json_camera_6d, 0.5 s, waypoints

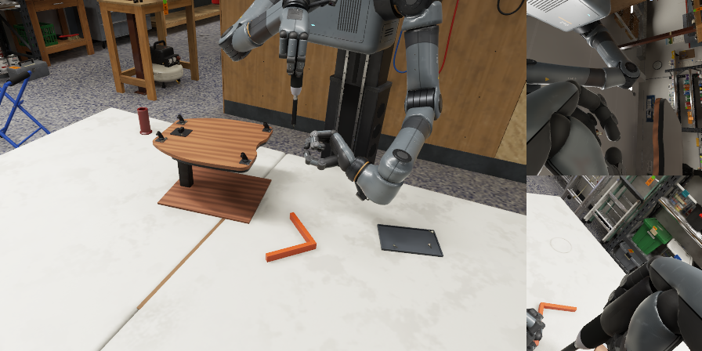R 78 -254 881, -6 89 46, -14 45 -89, 13, tips 6 32 121, 25 65 124, 6 59 123, -14 43 57. L 105 -69 965, -98 -2 19, -9 93 -35, 0, tips 17 -35 108, 25 -58 109, 6 -44 75, -13 -41 66. Base. Camera 1406, 2 -84 -54
{"right": {"position": [0.078, -0.254, 0.881], "rotation": [0.989, 0.116, -0.093, -0.135, 0.445, -0.885], "gripper": 0.013, "thumb": [0.006, 0.032, 0.121], "index": [0.025, 0.065, 0.124], "middle": [0.006, 0.059, 0.123], "ring": [-0.014, 0.043, 0.057]}, "left": {"position": [0.105, -0.069, 0.965], "rotation": [0.173, 0.363, 0.916, -0.085, 0.932, -0.353], "gripper": 0.000, "thumb": [0.017, -0.035, 0.108], "index": [0.025, -0.058, 0.109], "middle": [0.006, -0.044, 0.075], "ring": [-0.013, -0.041, 0.066]}, "base": [0.000, 0.000, 0.000]}

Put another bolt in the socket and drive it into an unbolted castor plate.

{"right": {"position": [0.029, -0.279, 0.933], "rotation": [0.984, -0.051, 0.172, 0.177, 0.444, -0.878], "gripper": 0.001, "thumb": [0.017, 0.062, 0.109], "index": [0.024, 0.047, 0.117], "middle": [0.006, 0.048, 0.117], "ring": [-0.013, 0.042, 0.057]}, "left": {"position": [0.151, -0.019, 0.957], "rotation": [0.205, 0.121, 0.971, 0.208, 0.964, -0.164], "gripper": 0.000, "thumb": [0.018, -0.034, 0.107], "index": [0.025, -0.058, 0.109], "middle": [0.006, -0.044, 0.074], "ring": [-0.013, -0.041, 0.067]}, "base": [0.000, 0.000, 0.000]}
